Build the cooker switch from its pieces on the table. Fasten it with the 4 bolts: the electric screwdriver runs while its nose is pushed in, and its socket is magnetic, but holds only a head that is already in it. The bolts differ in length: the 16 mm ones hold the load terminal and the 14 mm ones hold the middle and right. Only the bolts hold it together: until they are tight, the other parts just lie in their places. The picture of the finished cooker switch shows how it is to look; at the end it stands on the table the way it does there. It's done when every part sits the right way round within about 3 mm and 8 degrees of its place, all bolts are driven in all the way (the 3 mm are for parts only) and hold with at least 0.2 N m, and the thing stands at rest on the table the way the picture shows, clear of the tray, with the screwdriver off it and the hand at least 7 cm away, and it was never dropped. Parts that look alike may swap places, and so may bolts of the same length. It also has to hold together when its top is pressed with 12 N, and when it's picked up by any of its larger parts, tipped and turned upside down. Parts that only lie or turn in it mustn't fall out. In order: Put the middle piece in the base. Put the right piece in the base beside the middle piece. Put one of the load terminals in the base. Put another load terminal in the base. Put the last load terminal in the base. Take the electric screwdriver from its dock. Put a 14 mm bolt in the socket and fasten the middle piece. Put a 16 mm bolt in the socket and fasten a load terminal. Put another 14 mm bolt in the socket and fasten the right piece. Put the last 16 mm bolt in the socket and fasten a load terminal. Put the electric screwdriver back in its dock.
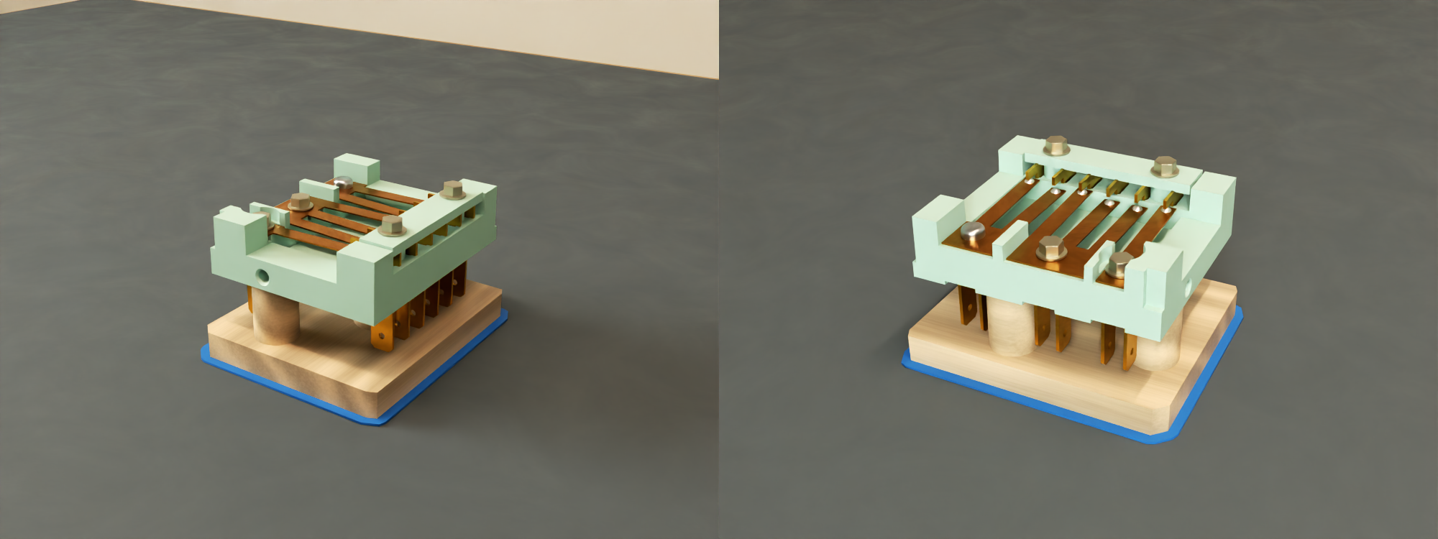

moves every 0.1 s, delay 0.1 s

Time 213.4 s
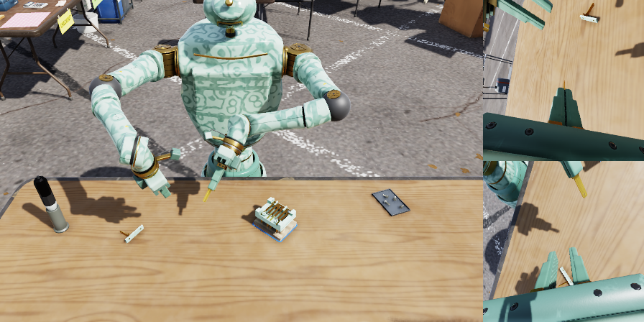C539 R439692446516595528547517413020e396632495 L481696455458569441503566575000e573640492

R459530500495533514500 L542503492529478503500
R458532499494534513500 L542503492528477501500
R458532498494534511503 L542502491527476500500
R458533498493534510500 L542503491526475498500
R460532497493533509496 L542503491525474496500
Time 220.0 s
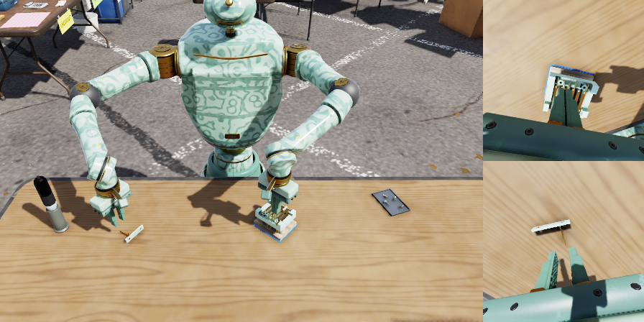C539 R403720445500600500447500415020e375645509 L526709445499600501424499565000e576633493

L501501500
hold
L500501500
L500501501
L500502502
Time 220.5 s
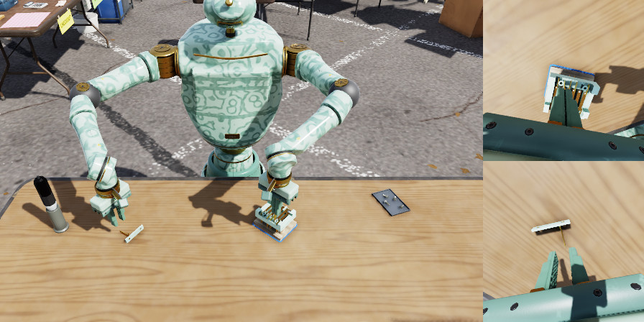C539 R403720445500600500447500415020e375645509 L526709445499600501424499565000e576634493

L500502502
L500503501
L501504500
L501504500
L500505500
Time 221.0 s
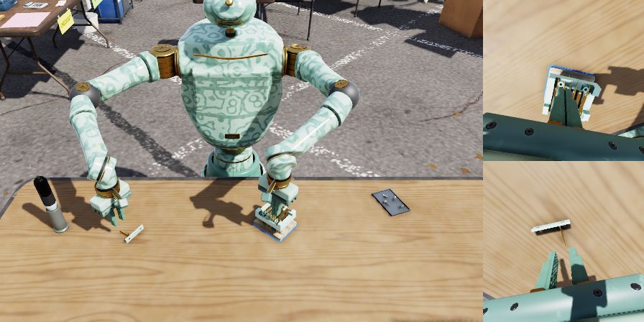C539 R403720445500600500447500415020e375645509 L527711445499600501424499565000e576635493

L500505501e498500500
L500505501
L500505501
L501506501
L501505501
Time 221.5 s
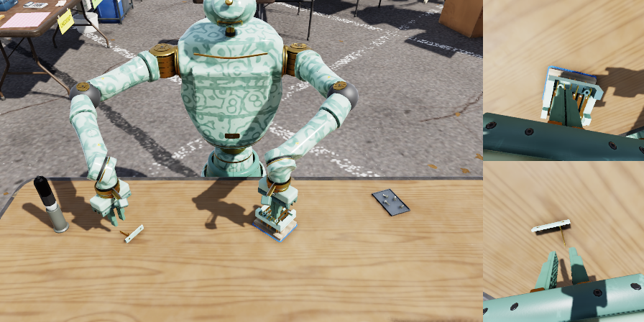C539 R403720445500600500447500415020e376644509 L526714445499600501424499565000e575636493

L501505501
L501505501
L501504500
L501504500
L501504500
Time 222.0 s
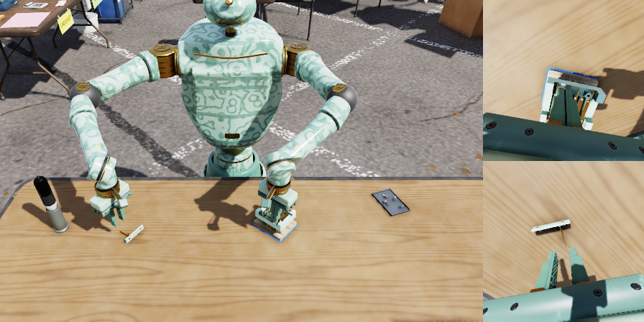C539 R403720445500600500447500415020e376644509 L526717445499600501424499565000e575638493

L501503500
L501502501
hold
hold
hold
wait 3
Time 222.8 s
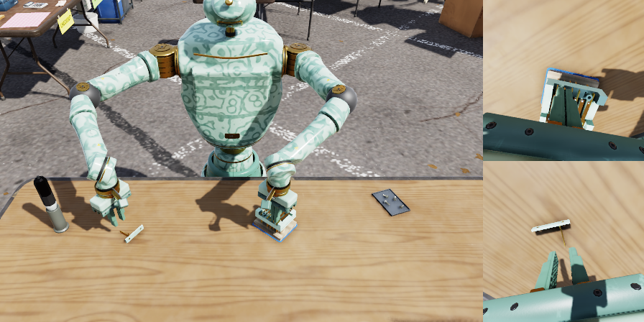C539 R403720445500600500447500415020e376644509 L526718445499600501424499565000e575639493

hold
L501500500500500500514
L501500500500500500507
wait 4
L500499501
L500496500
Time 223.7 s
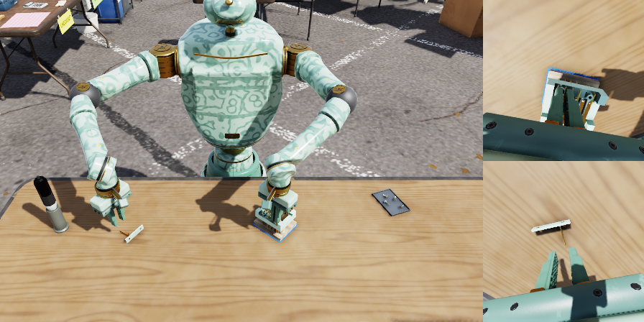C539 R403720445500600500447500415020e376644509 L527718445499600501424499565005e575639493

L500490500
L500482501
L500474501
L500466500e502478502
L500465500
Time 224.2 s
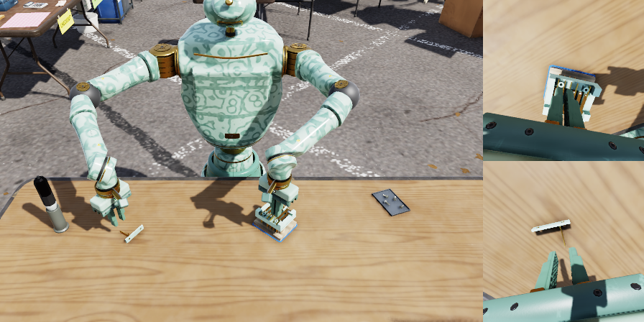C539 R403720445500600500447500415020e376645509 L527707445499600500424499565005e576632493

L499473501
L499484501
L500493501
L500498500
hold
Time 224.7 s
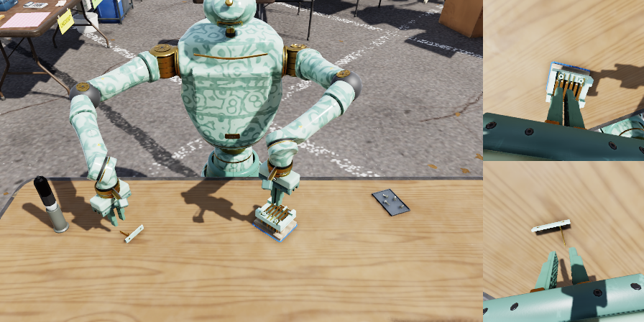C539 R403720445500600500447500415020e375645509 L526699445499600501424499565005e576628494

hold
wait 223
R500500501500500500492
R500505500
R500511498500500500492
R502519497500501501500
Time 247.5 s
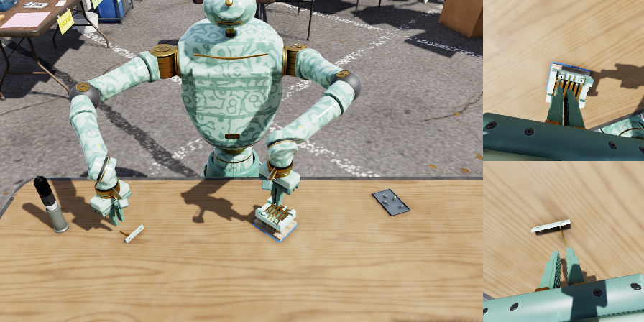C539 R403722444500600500447500415010e376646508 L526699445499600501424499565005e576628494

R502524498499501501500
R502522499
R501515500
R501508501
R500504500
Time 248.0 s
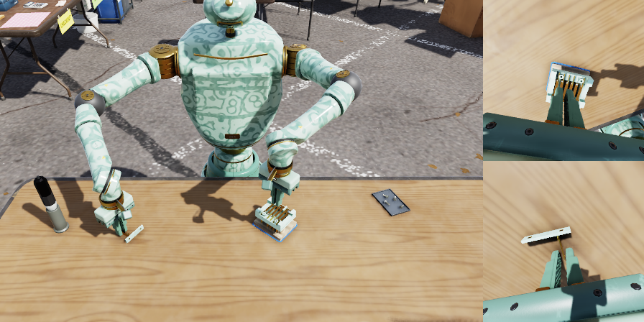C539 R404732443499600499446499416010e379651506 L526699445499600501424499565005e576628494

R500502500
R500502500
hold
hold
hold
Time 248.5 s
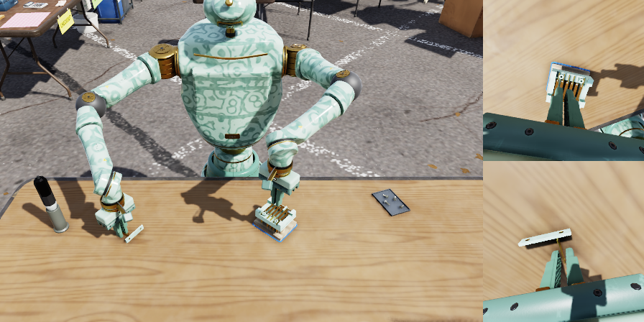C539 R404733443499600499446499416010e379652506 L526699445499600501424499565005e576628494

hold
hold
hold
hold
hold
R500499501500500500490
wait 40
R500498500 L498498501500498501515
R499494500 L494496501499494502500
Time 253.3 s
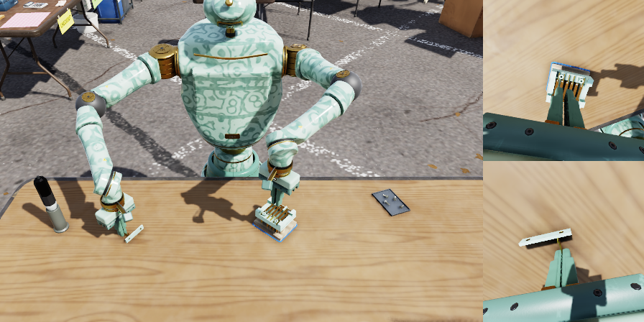C539 R404733443499600499446499416000e379651506 L526699445499600501423499564016e576628494

R499489500 L488491501499487504520
R500483501 L479486501499478507500
R503479501499500499500 L472482501500470510515e494486501
R510477500496499496500 L468480501501466511500
R518478499493498493500 L466478501502465512516
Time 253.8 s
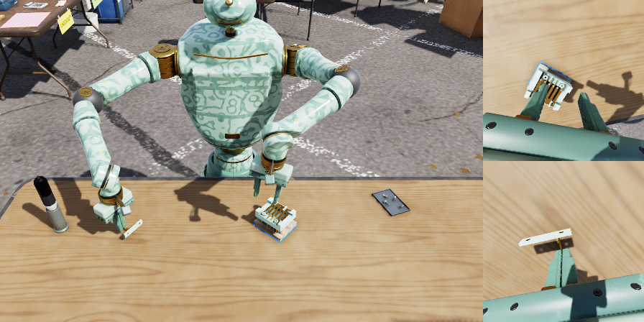C539 R405724443501600497447498415000e376647508 L514692445486599497404487526051e574622494

R529479499490497489500 L466478501504465513500
R539479497486495485500 L466478500505465514515e492485502
R546479497484495484500 L467479501507465514500
R550479497482495483500 L466478502508466514504
R551480497482495483500 L467480501510467514500
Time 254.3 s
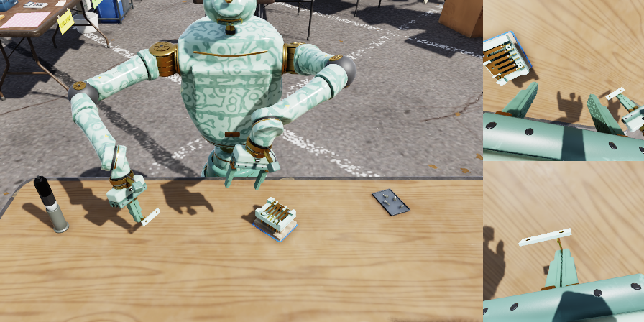C539 R426713442527593473452489413000e371647515 L496681445466594492414466462086e569616495

R549479497481495483500 L467480501510468514500
R547478499481495483500 L469483501510472513500
R547476500480495483500 L473490501509478511500
R547475498480496483500 L479501499506486507500
R546476496480496484500e503518498 L485511499503493504500
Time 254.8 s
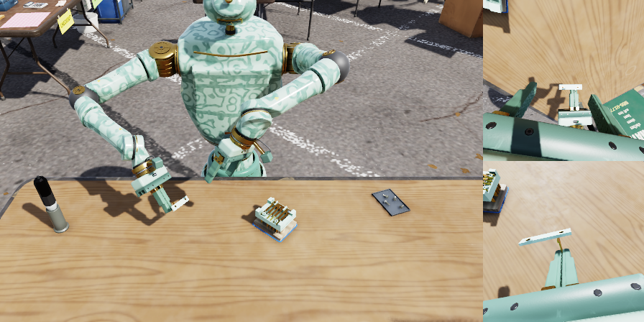C539 R451701441554567448453473416000e369654518 L481675445452587488448462424086e564613495

R542478496481497485500 L488516500
R537481497484497487500 L490516500
R526484498488498491500 L492510500500500500500
R516491500492499494500 L495506501
hold
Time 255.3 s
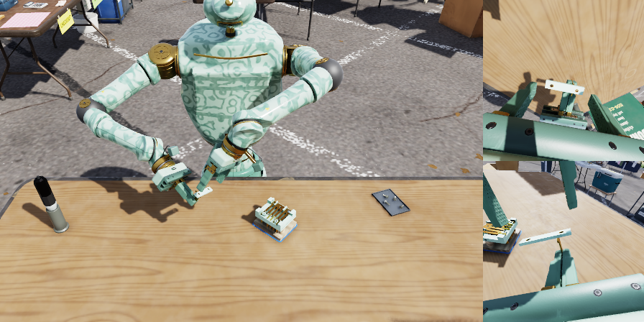C539 R467693439567540437450461422000e373665517 L476681445451587488451462422086e560618492

hold
L500500501
hold
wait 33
L500499500500500500497
L499500500500500500507
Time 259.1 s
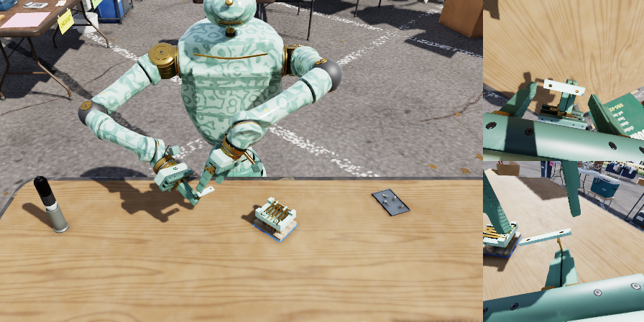C539 R467693439567539437450461423000e373665517 L476682445451587488451462422086e560618492

L498502500500500500508
L498504500
L498506500
L497506500
L497505500
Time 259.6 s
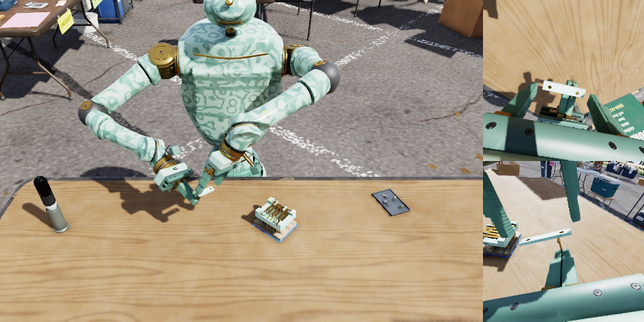C539 R467693439567539437450461423000e373665517 L475684444452587489450462422081e559620492

L498503500
L499502500
L499502500
L499502500
L499501500
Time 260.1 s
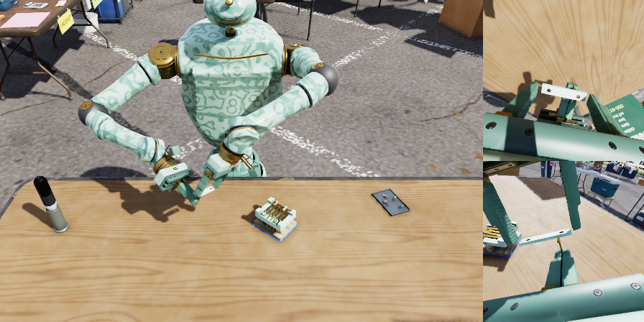C539 R467693439567539437450461423000e373665517 L474686444451587489451462422081e558621491

L499500500
L499500500
hold
hold
L500499501
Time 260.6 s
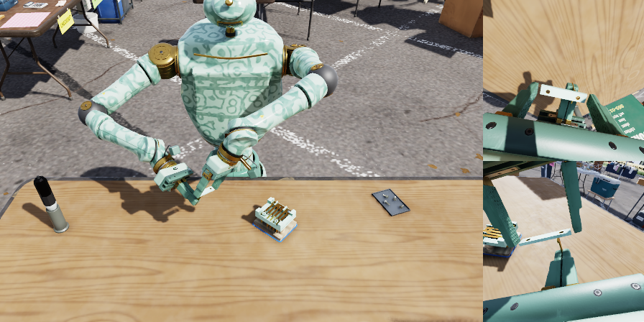C539 R467693439567539437450461423000e373665517 L473686444451587489451462422081e557621491

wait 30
L500500501500500500460
L500500501500500500460
L500500501500501500460
L500499501500501500490
L500499501500500500490
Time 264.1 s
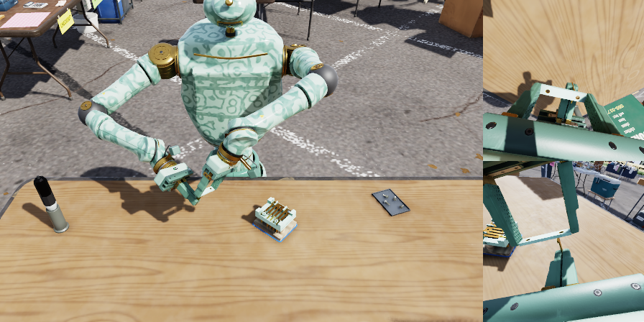C539 R467693439567539437450461423000e373665517 L473686444451587489450462422073e557621491

L500499501500500500490
hold
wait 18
R501499500500500500514
R501499500500500500513
hold
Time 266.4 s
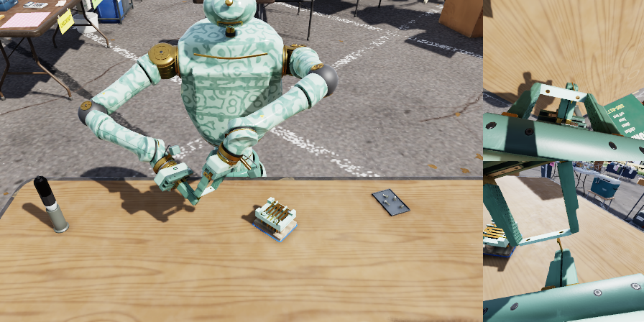C539 R468693439567539437450461423013e373665517 L473686444451587489450462422073e557621491

R500500501
R498499503
R495497506
R491493510
R484487515
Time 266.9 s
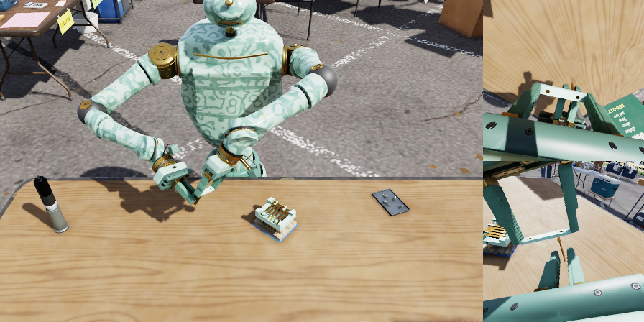C539 R465691441567539437450461423013e371664519 L473686444451587489450462422073e557621491

R477482518501500500508 L501499501
R469478519504502500500 L502497501
R463479516510505500513 L506494501499502499500
R456482510516508500500 L513491502497506497500
R452486505521512499509 L521492503494513494500e511491504
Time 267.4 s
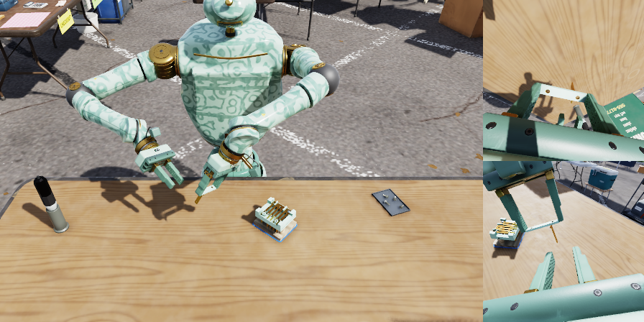C539 R448682449562548438444472422031e360652531 L476684444453587489446461425073e560620492

R449488503524515499500 L528497503491521490500
R448490503525517500510 L534503504489528487500
R448492504525519501500 L538511503489533486500
R449491503524520501509 L539513502490535485500
R448490503523521502500 L538514503491536485500e512505501
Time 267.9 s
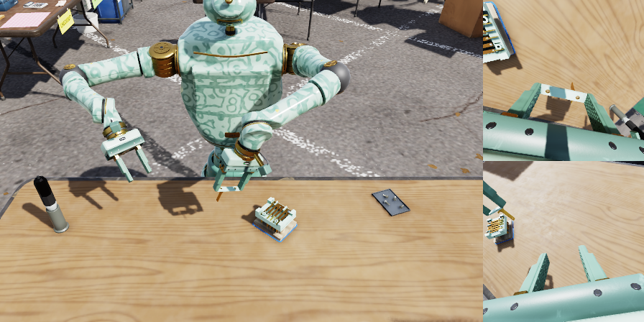C539 R421677450544573448421503438059e356642539 L494687446468594492410467470073e568621493

R447488504522523503500 L536514504493536486500
R446488505520524503500 L535515502495537486500
R445487505519525504500e501487498 L535515502496538486500
R445487504518525505500 L535515502497537487500
R446487503517526506504 L533514502498534489500
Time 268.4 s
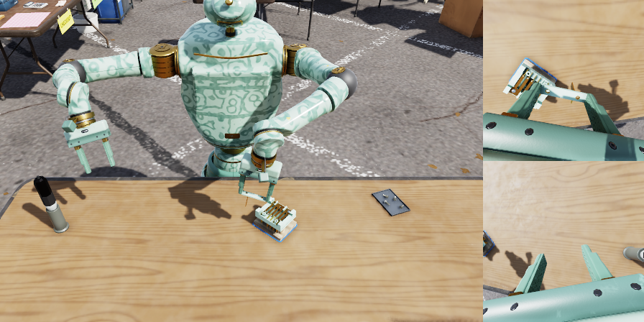C539 R393670452521591463403514480059e356637539 L513695447488599498408490538073e573626494

R446490502516527507500 L529516501500528491500
R448493500515526506500 L521517501501520493500e504508499
R449498498515525504497e509490480 L512517502500511496500
R451503495516524502500 L504514502500504498500
R453506492515522501500 L501507501
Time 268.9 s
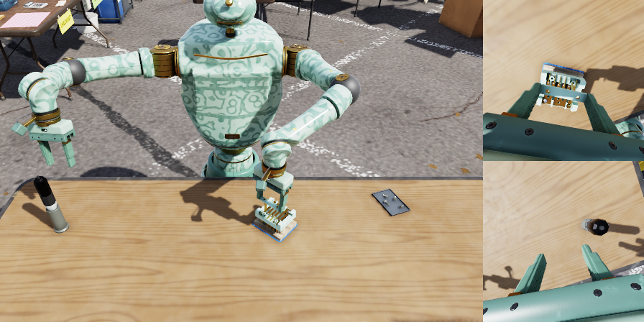C539 R366668451502599486404506528060e360633529 L522703447498600500424499565073e575630494

R459509493513519501500 L501504501
R470508494509514501500 L500501500
R483504497505508502500
R492502500502504502500
hold
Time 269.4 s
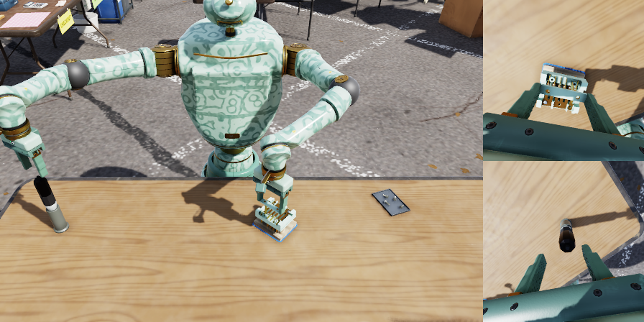C539 R352672449500600500413500549060e367630519 L522705448499600500424499565073e575631493

hold
R500499500
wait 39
L501500500
hold
L501501501
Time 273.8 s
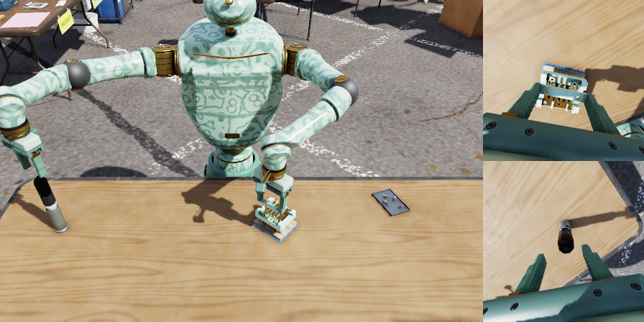C539 R352672449500600500413500549060e367630519 L522705447499600500424499565073e575631493

L501502502
L500503502
L500502501
L500502501
L500502501
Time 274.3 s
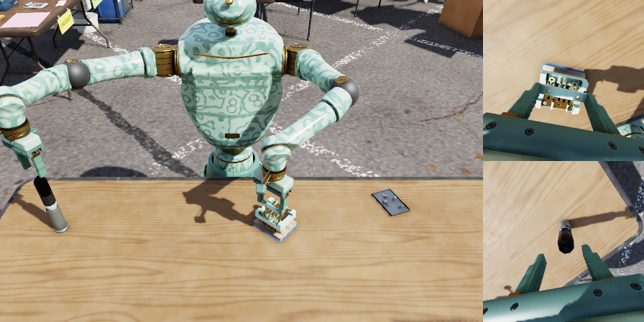C539 R352672449500600500413500549060e367630519 L523706448498600500424499565073e576632493

L500502501
L499501501
L499501502
L500501502
L500502501
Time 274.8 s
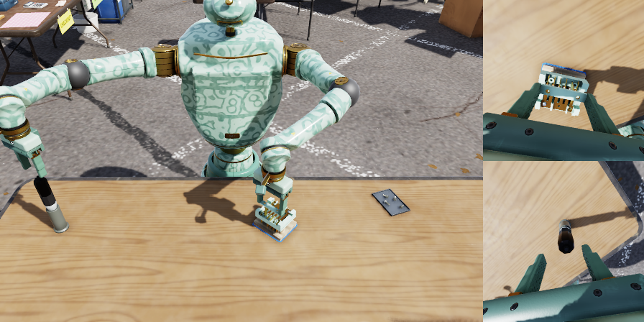C539 R352672449500600500413500549060e367630519 L523707448499600499424500565073e576633493

hold
L499502501
L500503501
L500499501
hold
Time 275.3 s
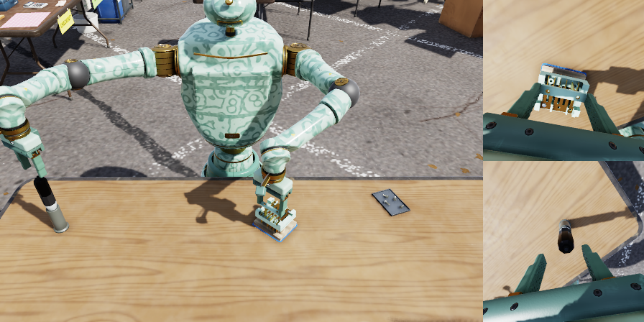C539 R352672449500600500413500549060e367630519 L522708448499600500424499565073e576633493

hold
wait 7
L499498500
hold
L500498501
hold
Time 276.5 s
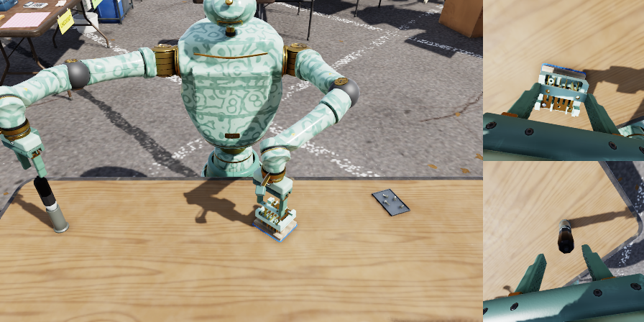C539 R352672449500600500413500549060e367630519 L522707448499600500424499565073e575633493

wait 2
L500500501
hold
L500501501
L500502501
L500502501
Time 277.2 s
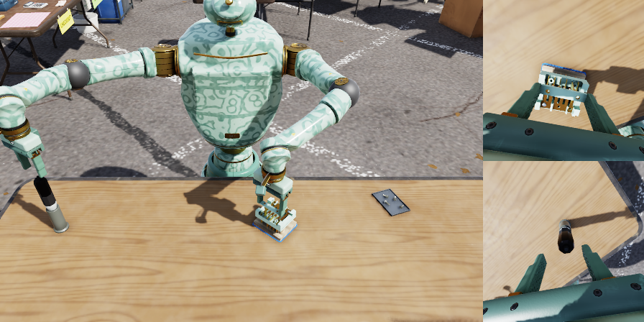C539 R352672449500600500413500549060e367630519 L522708448499600500424499565073e575633493

L500502501
L499502500
L499503500
L500503501
L500504502
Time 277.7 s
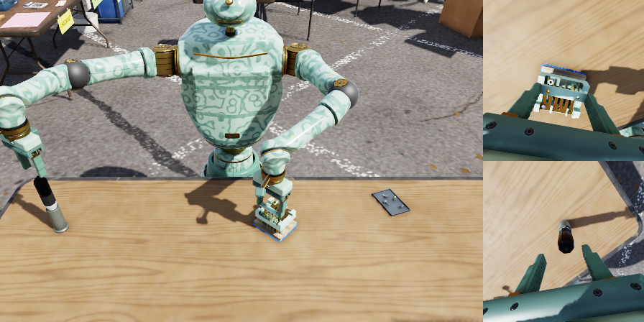C539 R352672449500600500413500549060e367630519 L522709448499600500424499565073e575634493

L500506502
L499506501
L499505501
L499504501
L500505501
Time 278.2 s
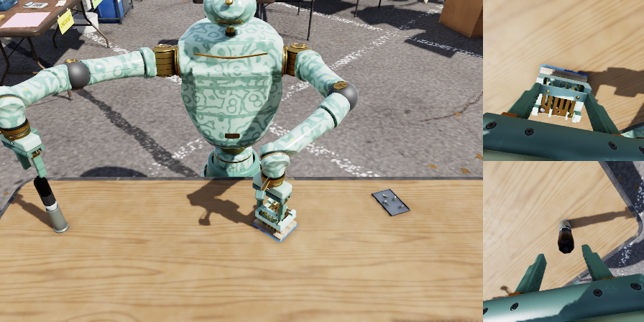C539 R352672449500600500413500549060e367630519 L522712448499600500424499565073e575636493

L500505501
L500505501
L500505500
L500504500
L500503500
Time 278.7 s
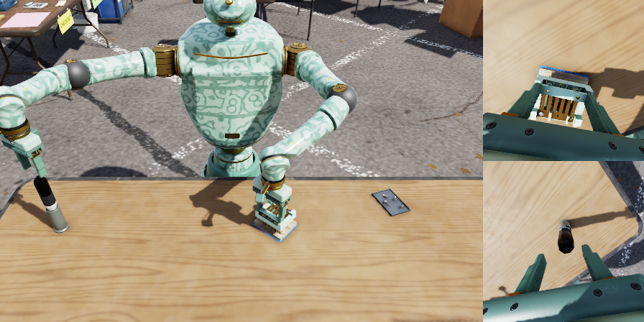C539 R352672449500600500413500549060e367630519 L522715448499600500424499565073e575638493

L500502501
L500502501
L500503501
L500503501
L500502501
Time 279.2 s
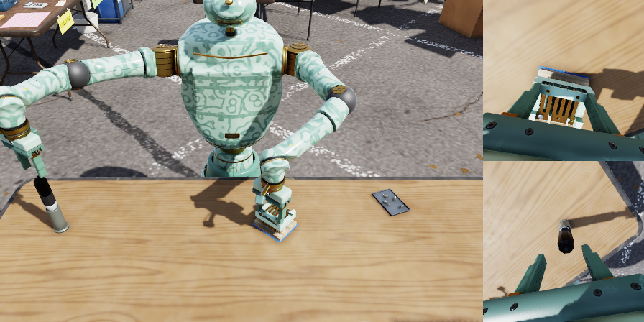C539 R352672449500600500413500549060e367630519 L522717448499600500424499565073e574639493

L500501501
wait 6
L500501501500500500514
L500501501500500500507
hold
hold
hold
hold
hold
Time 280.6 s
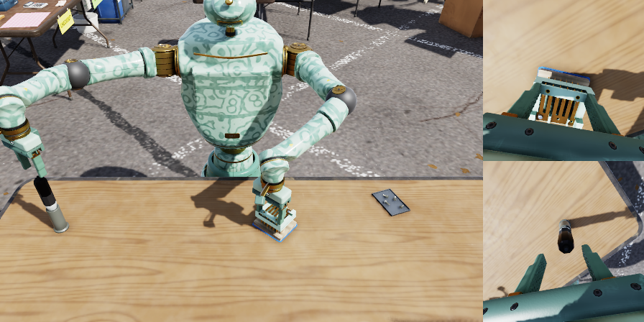C539 R352672449500600500413500549060e367630519 L522717448499600499424500565080e574639493

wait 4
L500498501
L500495501
L500487501
L500479501
L500469501e503480502
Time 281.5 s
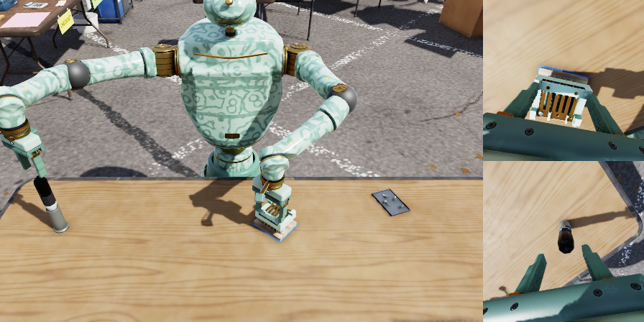C539 R352672449500600500413500549060e367630519 L522712448499600499424500565080e575636493

L500463501
L500467500
L499476500
L499488500
hold
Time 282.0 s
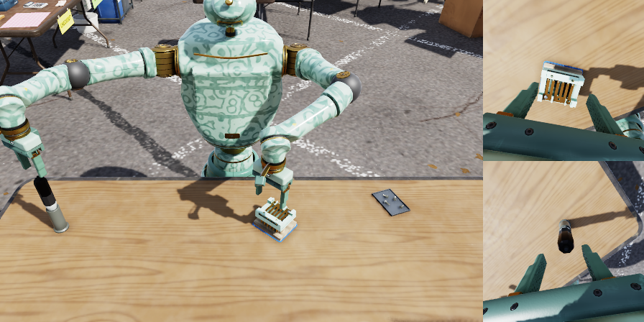C539 R352672449500600500413500549060e367630519 L522699448499600499424500565080e576628494

L500499501
hold
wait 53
R500501501500501500492
R499505501500503500500
R498511502500506500500
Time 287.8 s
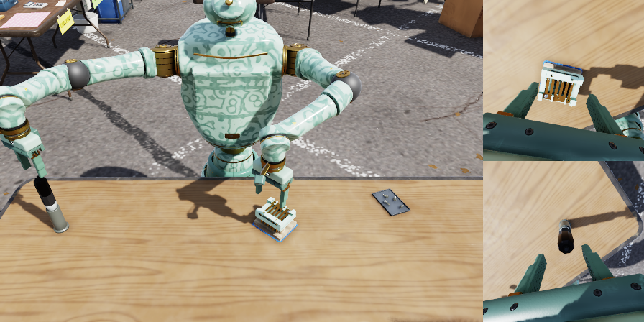C539 R352672449500600500413500550052e367631519 L522698448499600500424499565080e576628494

R498521503500507500500
R499530503500506500500
R499534502
R499533500499501500492
R500530500
